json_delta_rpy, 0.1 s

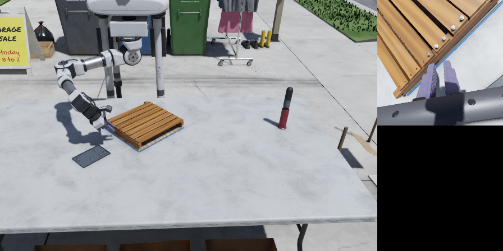R 658 -70 833, -34 47 -81, 94 21 -27, 14. Base. Camera 2018 202 1727, -84 6 -54, 6 100 2

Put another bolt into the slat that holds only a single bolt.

{"arm": {"position": {"x": 6.0, "y": -5.5, "z": 0.6}, "rotation": {"roll": -3.3, "pitch": 2.5, "yaw": -8.2}, "grip": 0.09}}
